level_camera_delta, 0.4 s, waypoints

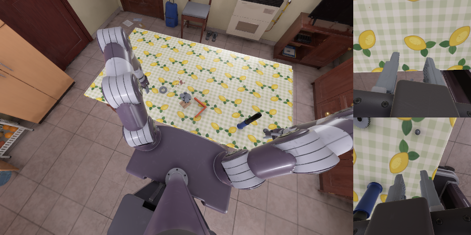R 584 759 144, 0 100 0, 3 0 -100, 28. L -232 721 506, 1 100 1, 84 0 -55, 43. Base. Camera 884, 0 93 37, 100 0 0

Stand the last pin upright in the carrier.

R565574475500528499500 L494500501500499501500 B500500500
